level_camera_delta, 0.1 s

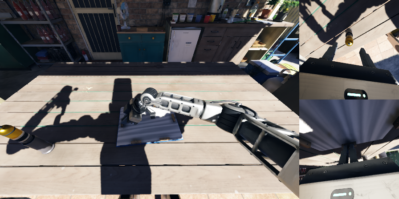R -132 447 268, -63 78 -6, 11 1 -99, 6. L -457 240 145, 0 100 0, 71 0 -70, 68. Base. Head 1 47. Camera 481, 0 73 68, 100 0 0

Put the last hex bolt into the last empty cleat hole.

R500500500500500500515 E500500
